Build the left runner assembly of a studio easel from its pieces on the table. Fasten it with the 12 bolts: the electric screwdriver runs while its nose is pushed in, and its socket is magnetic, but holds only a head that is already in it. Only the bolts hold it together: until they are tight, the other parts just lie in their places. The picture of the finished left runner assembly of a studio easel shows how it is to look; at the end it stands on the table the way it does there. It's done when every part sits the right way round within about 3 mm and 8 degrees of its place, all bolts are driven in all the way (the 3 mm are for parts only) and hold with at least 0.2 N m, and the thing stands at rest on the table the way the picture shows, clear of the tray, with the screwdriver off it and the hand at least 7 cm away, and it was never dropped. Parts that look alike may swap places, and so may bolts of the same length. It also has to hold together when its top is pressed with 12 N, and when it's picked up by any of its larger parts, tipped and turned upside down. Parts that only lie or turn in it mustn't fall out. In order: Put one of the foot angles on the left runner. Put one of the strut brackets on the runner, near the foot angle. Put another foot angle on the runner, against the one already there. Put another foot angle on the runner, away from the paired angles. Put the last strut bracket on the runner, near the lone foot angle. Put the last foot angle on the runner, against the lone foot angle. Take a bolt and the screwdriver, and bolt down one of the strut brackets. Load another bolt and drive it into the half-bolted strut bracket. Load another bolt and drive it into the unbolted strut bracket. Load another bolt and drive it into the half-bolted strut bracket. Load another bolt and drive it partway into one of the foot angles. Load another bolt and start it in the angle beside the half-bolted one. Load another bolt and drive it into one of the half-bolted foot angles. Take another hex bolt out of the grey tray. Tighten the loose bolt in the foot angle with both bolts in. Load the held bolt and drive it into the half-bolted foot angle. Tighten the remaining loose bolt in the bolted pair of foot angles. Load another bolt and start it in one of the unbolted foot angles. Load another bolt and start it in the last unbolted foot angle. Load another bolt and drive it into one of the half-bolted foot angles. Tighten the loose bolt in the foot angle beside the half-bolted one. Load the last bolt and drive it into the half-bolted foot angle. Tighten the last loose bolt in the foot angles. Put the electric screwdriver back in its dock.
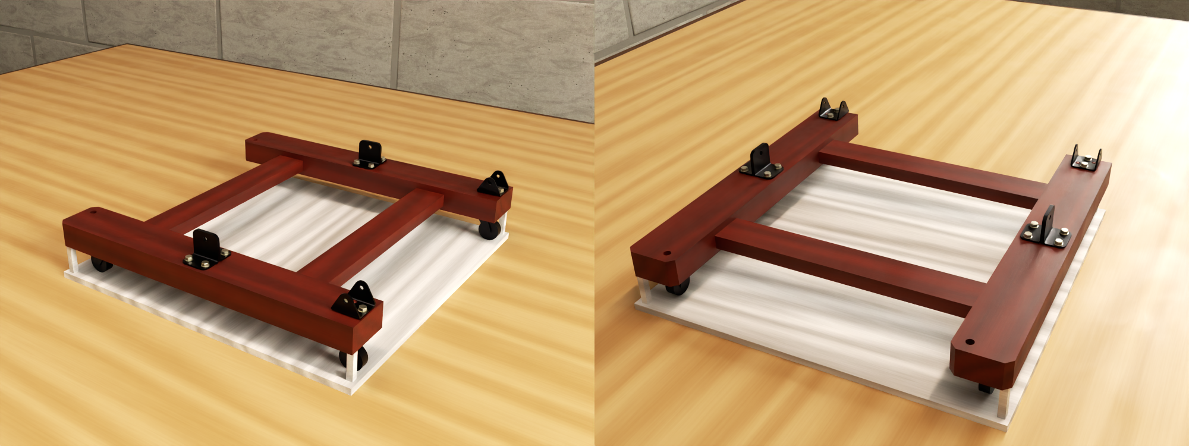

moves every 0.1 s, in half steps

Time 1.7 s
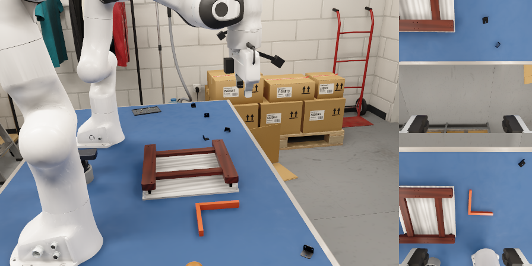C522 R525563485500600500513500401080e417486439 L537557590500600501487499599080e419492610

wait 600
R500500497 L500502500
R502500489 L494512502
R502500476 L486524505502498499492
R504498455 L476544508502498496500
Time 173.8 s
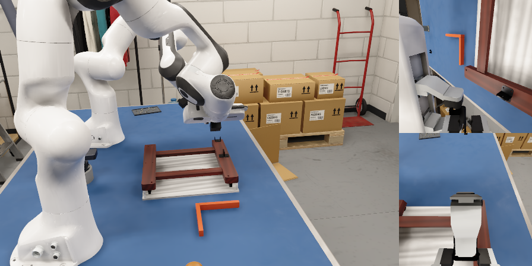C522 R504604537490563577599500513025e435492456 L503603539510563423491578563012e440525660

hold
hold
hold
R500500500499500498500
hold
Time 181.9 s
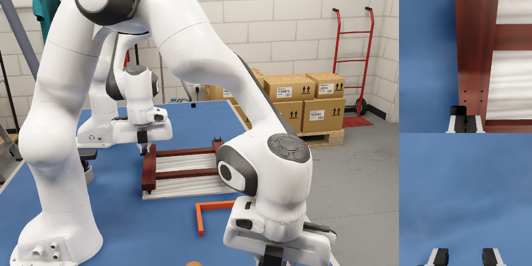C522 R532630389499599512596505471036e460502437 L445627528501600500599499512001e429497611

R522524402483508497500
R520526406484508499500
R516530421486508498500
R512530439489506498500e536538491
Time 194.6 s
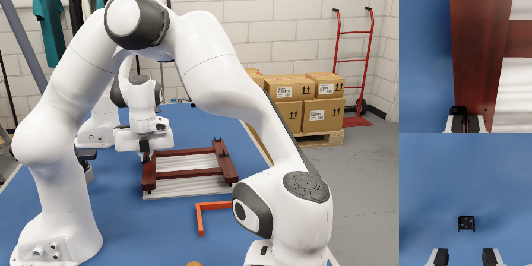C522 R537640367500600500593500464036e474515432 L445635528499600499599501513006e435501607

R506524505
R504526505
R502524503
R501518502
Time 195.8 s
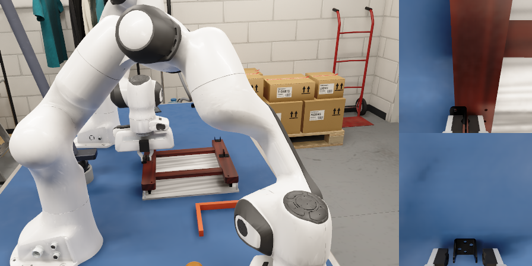C522 R538649368500600500593500463036e478521431 L445635528499600499599501513006e435501607

R500506500
R500504500
hold
hold
R500500500500500500484
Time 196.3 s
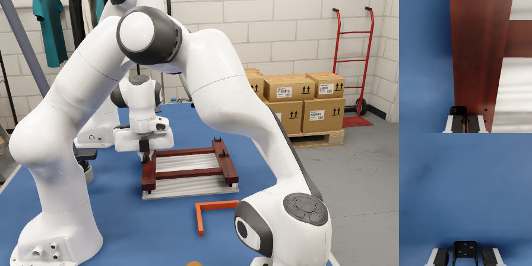C522 R538650368500600500593500463036e479521431 L445635528499600499599501513006e435501607

hold
hold
hold
hold
hold
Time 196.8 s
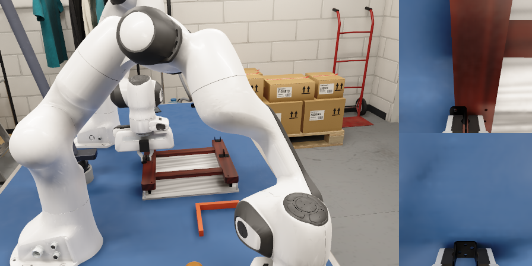C522 R538650368500600500593500463023e479521431 L445635528499600499599501513006e435501607

R500500500500500500496
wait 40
R500496500 L500496500
R500486500 L500490500
R500470503500494500500 L500482500
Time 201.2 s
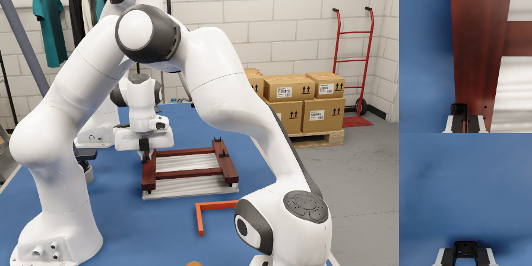C522 R538648368500600500593500464023e478521431 L445634528499600499599501513006e434501608

R496448508500486500500e475466513 L501474502
R493428515500478500500 L505474506
R492414523500470500500 L512480516
R485414533500462500500 L521488532500500500504
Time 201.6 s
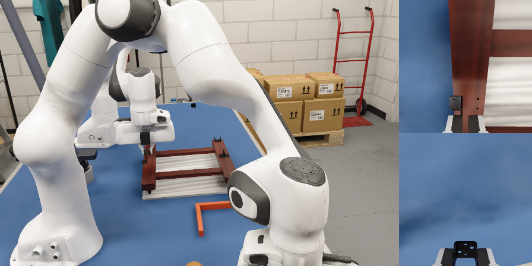C522 R536635371501600500598499478023e470511433 L446629530499600499599501513006e430498611

R482416546500458500500 L532492551e486492538
R478428558500458500500 L543498568497500500506
R475444573501456502500 L550500578
R473464585501456502500 L553502582497500500500
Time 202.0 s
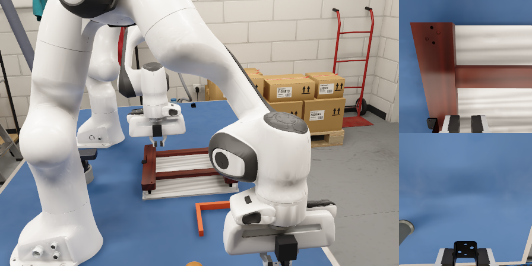C522 R531619385501600500599499515023e454498435 L456628545500600497599500512012e426496620

R473478592500456500500 L557504584
R473488595500458500500 L557506584497498500504
R473492597501458502500 L557506580
R475496598501456502500 L558506579497500500500
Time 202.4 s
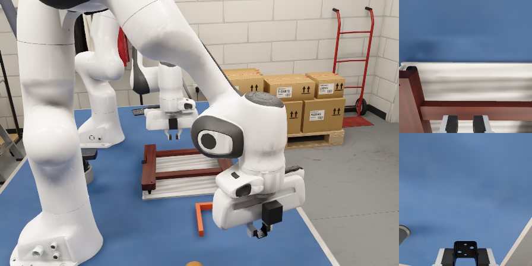C522 R526616403501600500591499541023e441491435 L467629560500600495599500513016e424496630

R474500596501456502500 L558504582
R471500596500456500500 L556502583499498498505
R473498597500456500500 L556500586499498498500e488512551
R474500599501458502500 L553500588497500500500
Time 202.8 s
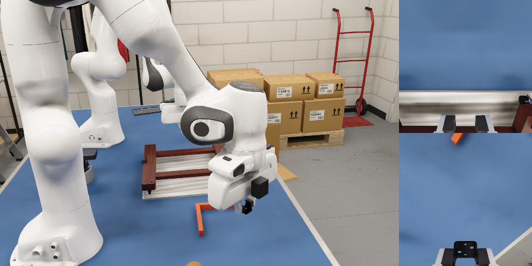C522 R520616426501600499570500572023e433489434 L481630581501600493599500513021e423499641

R474502596501458502500 L549502593
R473502595503456500500 L540504595499498498505
R475502598502456499500 L533504598499498498500
R474502596500458500500 L520506597497500500500
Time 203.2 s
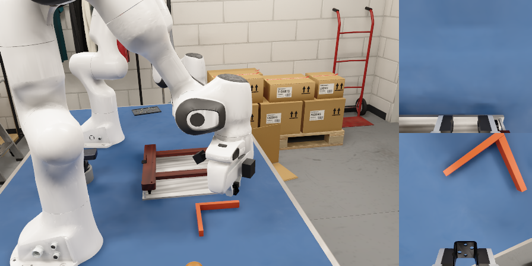C522 R515616447501600500543500590023e429488435 L489631601501600491599500512026e419502651

R473502597501458502500 L511506599
R471502596501456502500 L504504599497498500504e461510541
R470500594500456500500 L500502597
R469498593502456499500 L494502599499498498503
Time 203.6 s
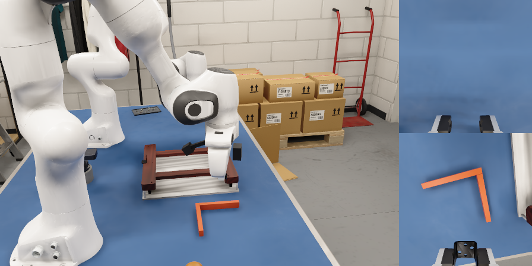C522 R510617465501600500516500599023e428487439 L490632620501599489599500513030e411504660

R464498589503456500500 L491502599499500498500
R460498587501458502500 L488504601497500500500
R455500588500458500500 L489504600497498500500e455518533
R450500587500456500500 L492504600497498500504
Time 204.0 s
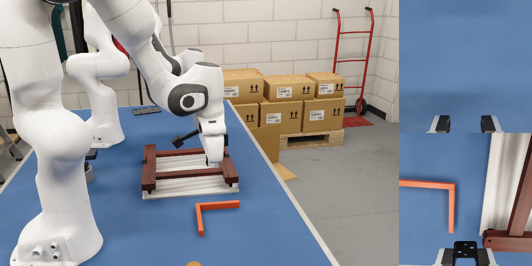C522 R500617486501600500479500598023e426487442 L487632644502599487599500513037e401506667

R444500586501456502500 L492504600
R440498584501456502500 L492502600497500500500
R438500581500458500500 L492500600
R439500580502458499500 L492500600497498500500
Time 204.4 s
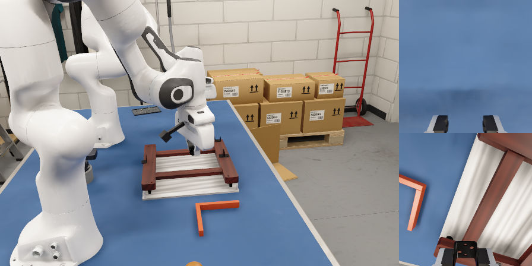C522 R487616504501600500449500586023e424487445 L486633665502599485599500512037e393511672

R439502580503456500500 L492504600e471524524
R439502580501456502500 L490506602
R438502578500458500500 L494504599499500498500
R438500578500458500500 L494500599497498500500
